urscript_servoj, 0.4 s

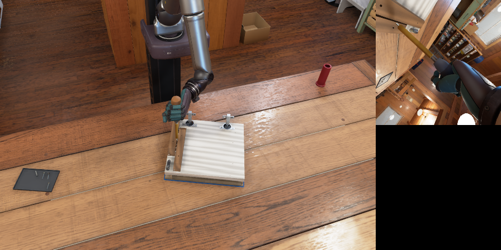R joints -1 45 4 114 63 -72 -119, 543 -174 234, -1 -100 -5, 98 0 -21, 0, tips 35 63 103, 20 37 69, 5 35 70, -9 28 69, -21 27 69. Torso joints 703. Base. Camera 1362 -338 1087, -64 21 -74, 31 95 1
servoj([-0.0170, 0.7780, 0.0755, 1.9812, 1.1014, -1.2604, -2.0802])
rq_move(255)
set_thumb([0.035, 0.063, 0.103])
set_index([0.020, 0.037, 0.069])
set_middle([0.005, 0.035, 0.070])
set_ring([-0.009, 0.028, 0.069])
set_little([-0.021, 0.027, 0.069])
set_torso([0.703])
set_base([0.000, 0.000, 0.0000])

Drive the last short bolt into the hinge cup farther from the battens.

servoj([-0.0830, 0.6767, 0.1510, 1.9760, 1.2420, -1.3005, -2.2113])
set_thumb([0.034, 0.065, 0.102])
set_index([0.021, 0.044, 0.056])
set_middle([0.004, 0.042, 0.056])
set_ring([-0.011, 0.042, 0.049])
set_little([-0.023, 0.040, 0.048])
